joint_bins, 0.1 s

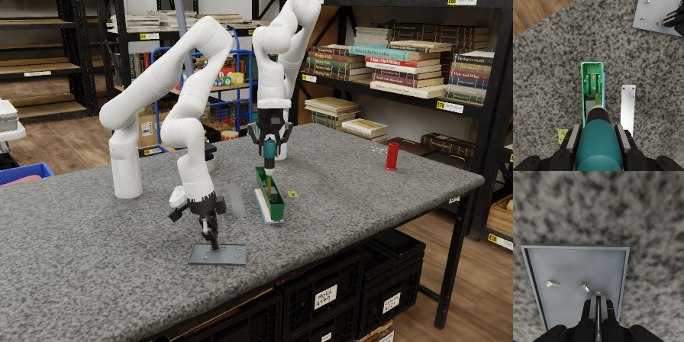R joints 33 54 54 107 -72 55 -68, 551 -276 30, 14 18 -97, -80 60 0, 2. L joints 25 41 -33 68 22 76 -28, 479 -36 224, 0 0 -100, -47 -88 0, 37. Camera 1412 -773 628, -75 55 -37, 59 81 1

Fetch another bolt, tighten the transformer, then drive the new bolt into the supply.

128 128 128 128 128 128 128 0 128 128 128 129 128 128 128 81
